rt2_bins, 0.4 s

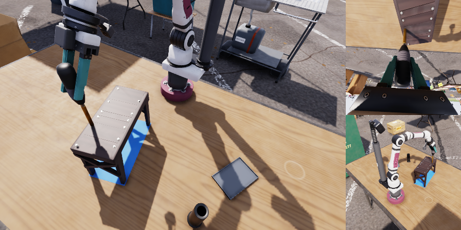R 482 -49 331, 51 -2 -86, 4 100 0, 34. Camera 645 293 619, -59 -28 -76, -49 87 7

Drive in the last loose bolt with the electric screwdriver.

0 129 129 136 128 128 128 254
